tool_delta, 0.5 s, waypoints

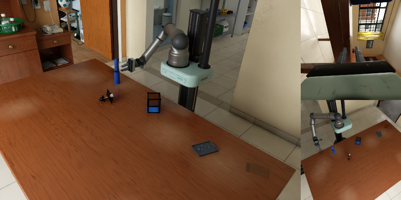R -198 843 1834, -73 4 -69, 2 -100 -7, 26. Base. Camera 848, 2 53 85, 100 -4 0

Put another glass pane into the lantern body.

R501498526496500508500 B500500500
